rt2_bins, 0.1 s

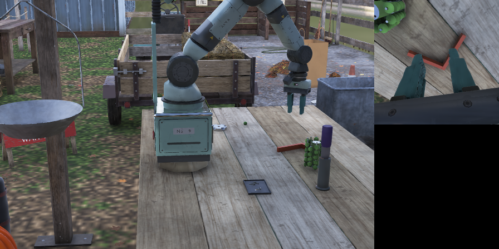R 449 29 197, -1 -1 -100, -84 54 0, 36. Camera -119 -1804 694, 7 96 -28, 100 -8 0

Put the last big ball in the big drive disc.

0 124 146 129 127 127 129 157
